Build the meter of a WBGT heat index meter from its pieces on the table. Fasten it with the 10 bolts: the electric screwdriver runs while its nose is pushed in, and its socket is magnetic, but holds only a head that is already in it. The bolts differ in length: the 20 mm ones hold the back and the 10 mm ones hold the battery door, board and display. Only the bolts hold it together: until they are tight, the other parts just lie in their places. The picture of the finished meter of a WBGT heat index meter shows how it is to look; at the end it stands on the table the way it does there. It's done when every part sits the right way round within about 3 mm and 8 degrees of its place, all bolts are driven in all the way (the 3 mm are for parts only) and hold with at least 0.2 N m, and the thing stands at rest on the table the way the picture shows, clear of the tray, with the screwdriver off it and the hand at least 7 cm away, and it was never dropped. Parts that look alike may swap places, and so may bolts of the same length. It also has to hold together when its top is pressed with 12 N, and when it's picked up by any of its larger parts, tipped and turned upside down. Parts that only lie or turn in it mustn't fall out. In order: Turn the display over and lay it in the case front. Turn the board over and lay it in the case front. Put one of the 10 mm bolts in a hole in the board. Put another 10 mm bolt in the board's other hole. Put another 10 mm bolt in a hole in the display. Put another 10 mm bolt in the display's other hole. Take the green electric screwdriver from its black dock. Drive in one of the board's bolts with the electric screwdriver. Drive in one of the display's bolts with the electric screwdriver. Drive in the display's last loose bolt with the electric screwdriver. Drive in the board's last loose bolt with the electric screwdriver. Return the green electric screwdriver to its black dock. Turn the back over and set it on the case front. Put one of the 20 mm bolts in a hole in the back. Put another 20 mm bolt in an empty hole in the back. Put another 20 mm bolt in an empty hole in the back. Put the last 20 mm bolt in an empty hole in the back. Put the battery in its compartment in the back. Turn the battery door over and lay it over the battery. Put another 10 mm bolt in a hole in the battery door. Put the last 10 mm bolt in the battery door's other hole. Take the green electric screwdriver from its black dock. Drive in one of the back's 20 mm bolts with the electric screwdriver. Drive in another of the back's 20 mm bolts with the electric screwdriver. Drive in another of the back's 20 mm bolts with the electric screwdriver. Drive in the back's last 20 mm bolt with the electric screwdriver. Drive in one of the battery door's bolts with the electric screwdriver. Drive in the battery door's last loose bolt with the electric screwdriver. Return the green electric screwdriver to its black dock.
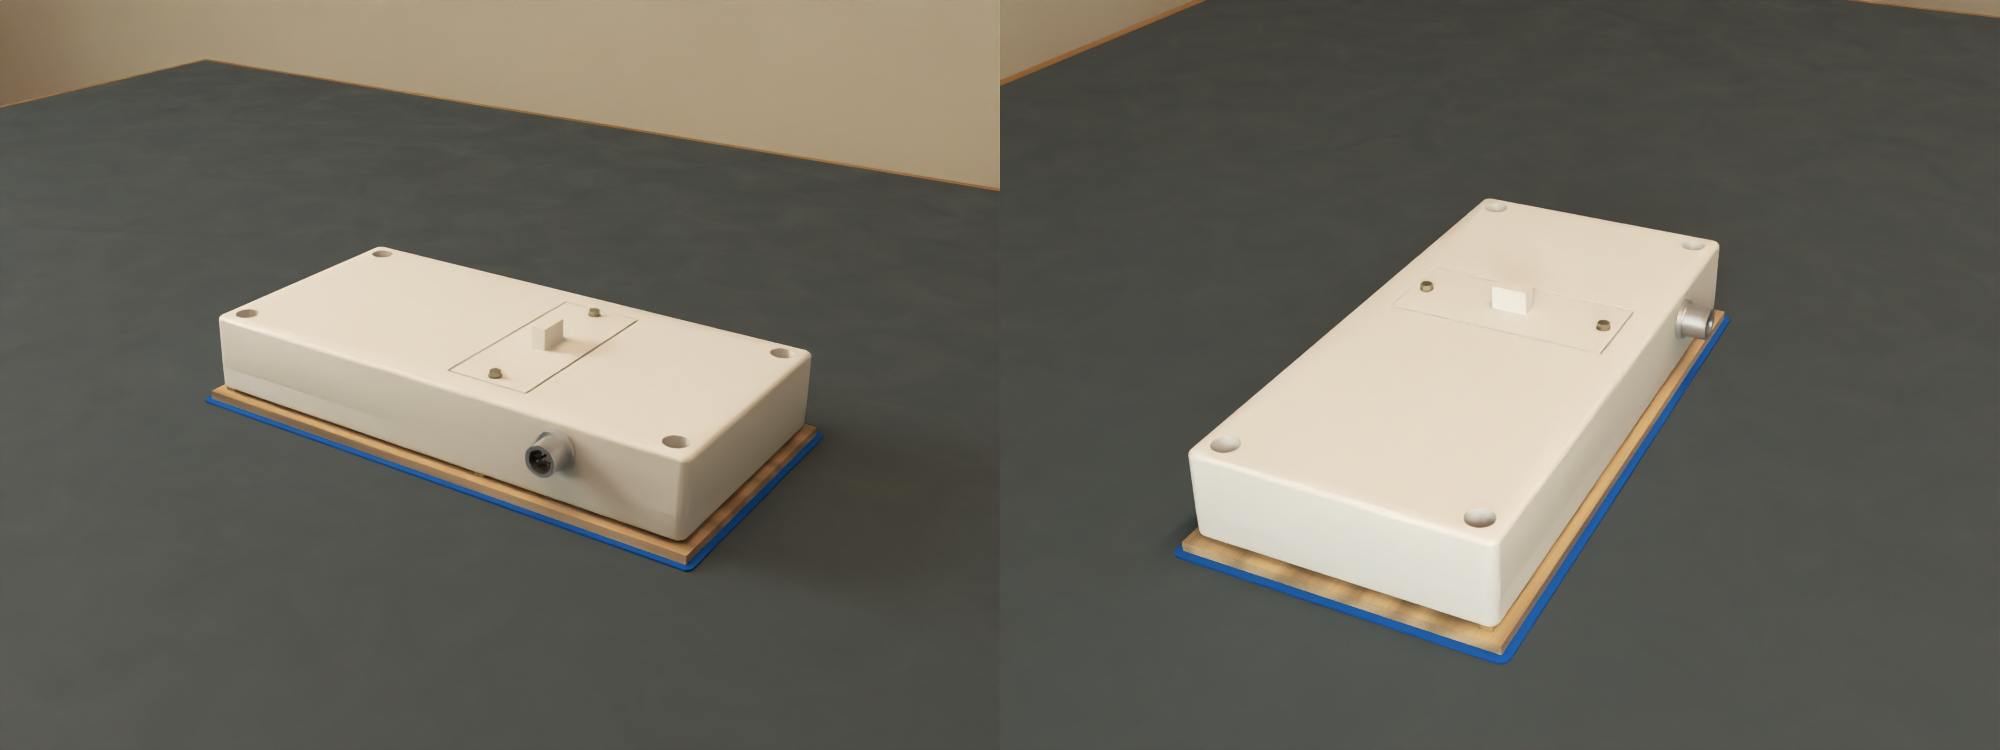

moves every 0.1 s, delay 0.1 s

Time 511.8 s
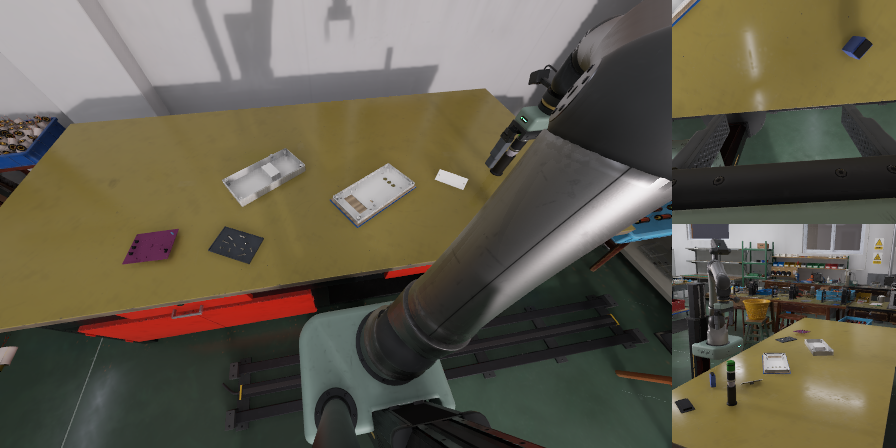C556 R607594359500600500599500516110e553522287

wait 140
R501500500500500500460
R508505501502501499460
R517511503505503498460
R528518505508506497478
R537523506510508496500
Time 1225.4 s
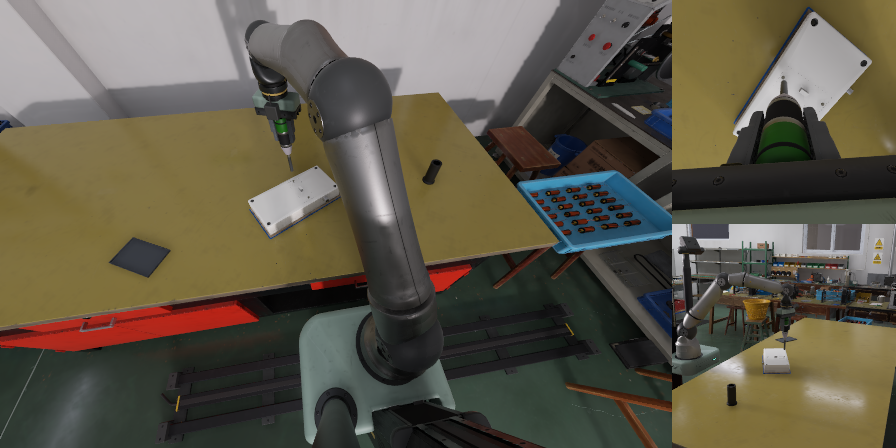C556 R462606396500600499597499478036e504538317

hold
R500499500
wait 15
R500500500
R500502500
R500504500
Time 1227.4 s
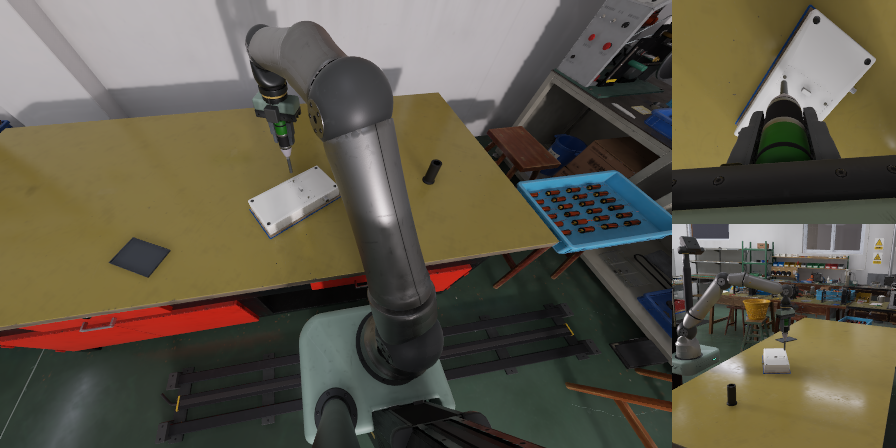C556 R462607396500600500597500477036e504537317

R500505499
R500505499
R500505500
R501505500
R501505500
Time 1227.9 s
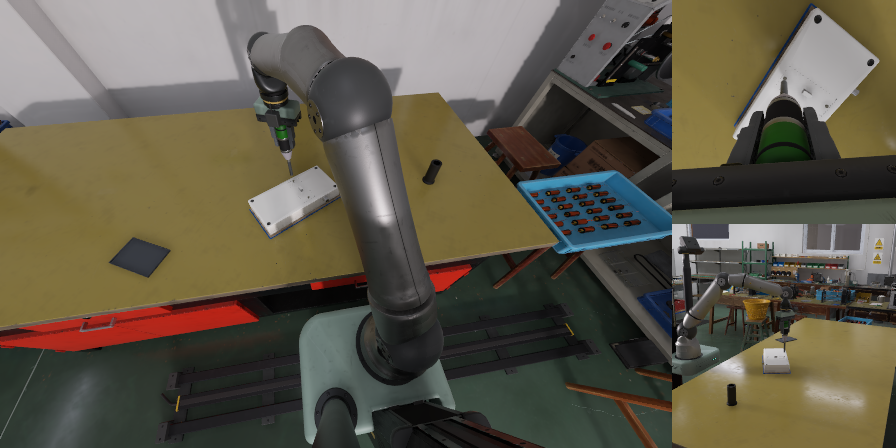C556 R462610396500600500597500477036e504538317

R500504500
R500504500
R500505499
R501505499
R500505499
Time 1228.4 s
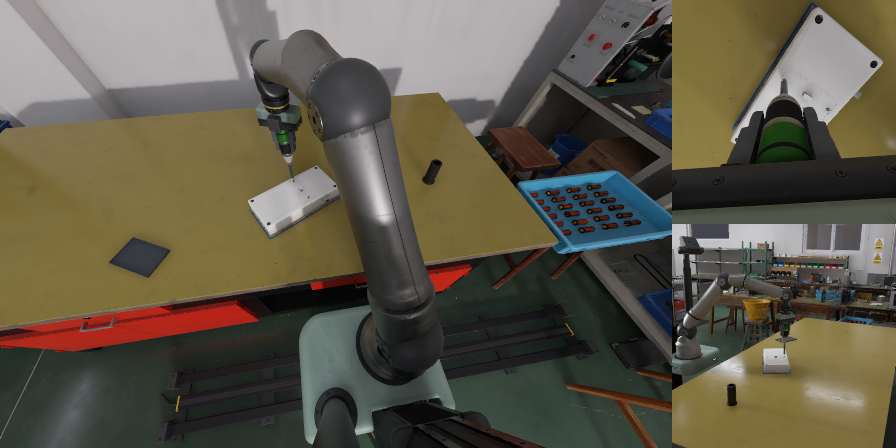C556 R462614396500600500597500477036e504538317

R500504500
R500504500
R501504500
R501505499
R500505499
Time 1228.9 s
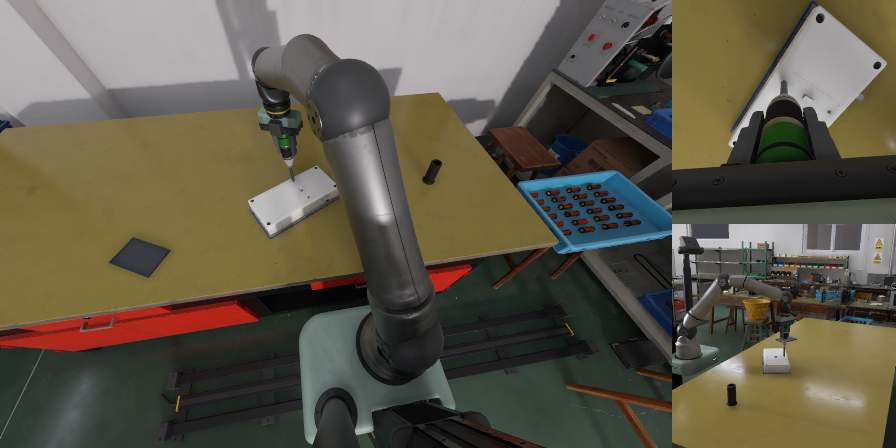C556 R462616396500600500597500477036e503538318

R500507499
R500506501500500499500
hold
hold
hold
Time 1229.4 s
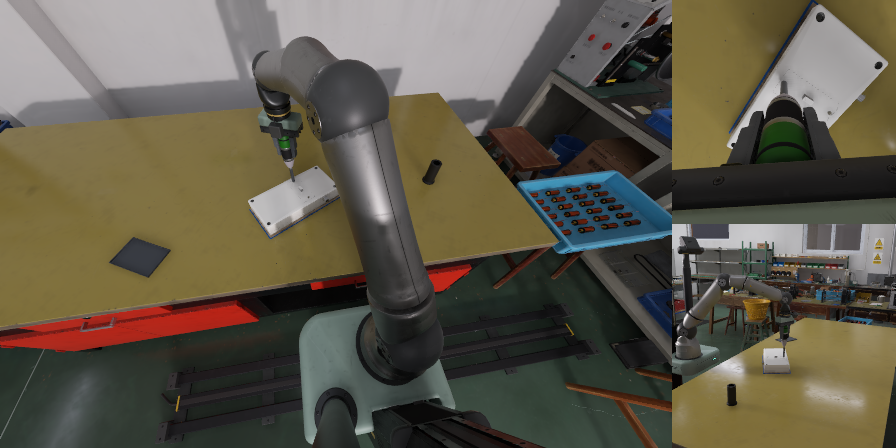C556 R462618396500600500597500477036e503539318

R500505500
hold
hold
R501505501
hold
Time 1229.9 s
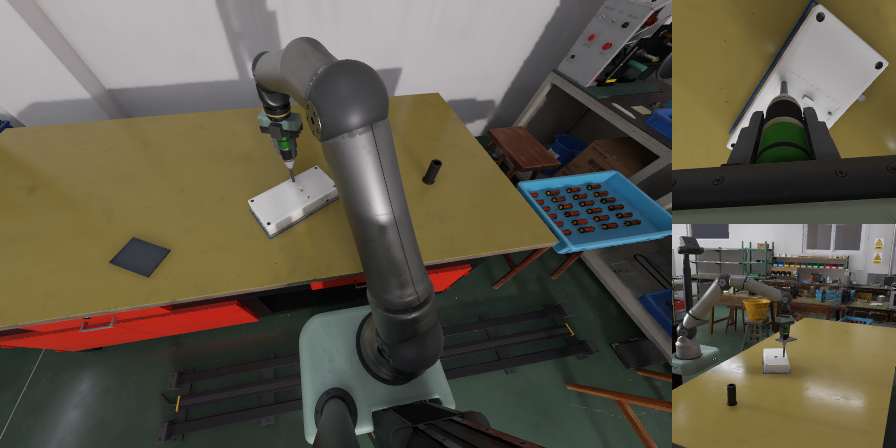C556 R462618396500600500597500477036e503539318

hold
hold
R500505500
hold
hold
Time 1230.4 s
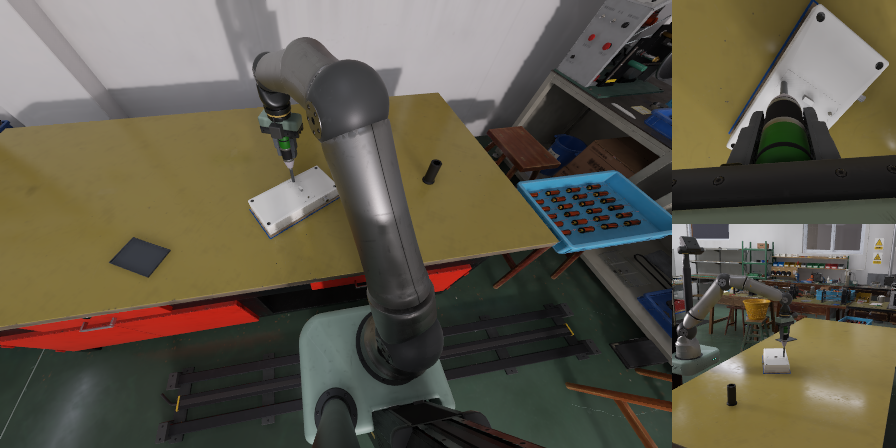C556 R462618396500600500597500477036e503539318

hold
hold
R501505501
hold
hold
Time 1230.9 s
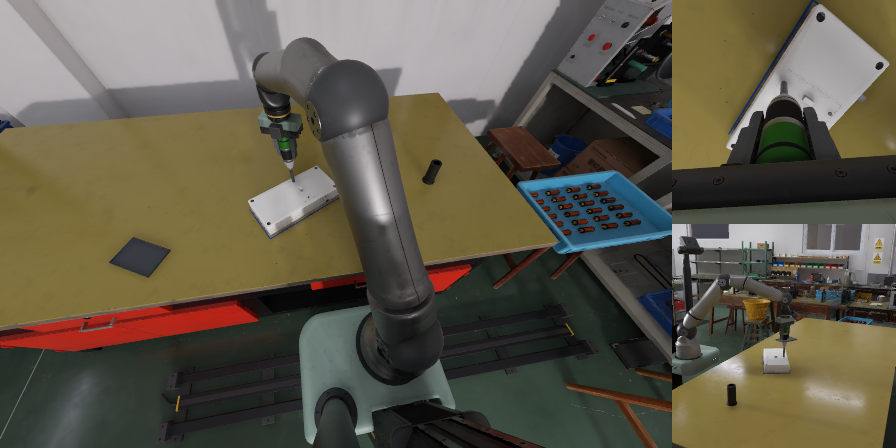C556 R462619396500600500597500477036e503539318

hold
hold
hold
hold
hold
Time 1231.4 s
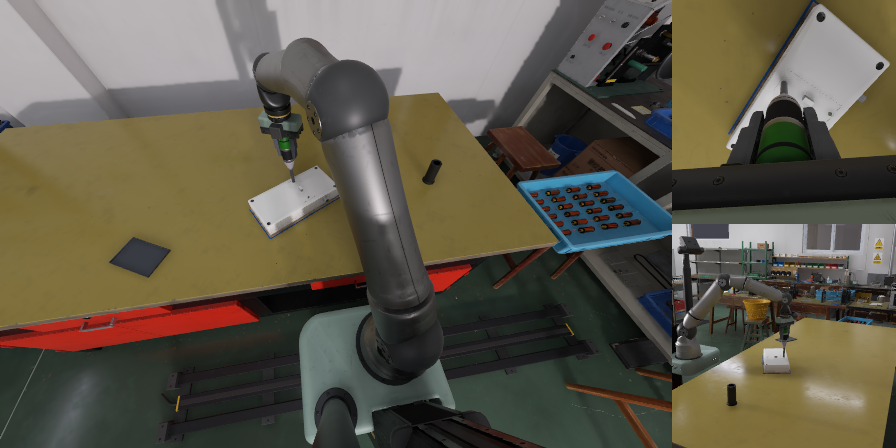C556 R462619396500600500597500477036e503539318

hold
R500505500
hold
hold
hold
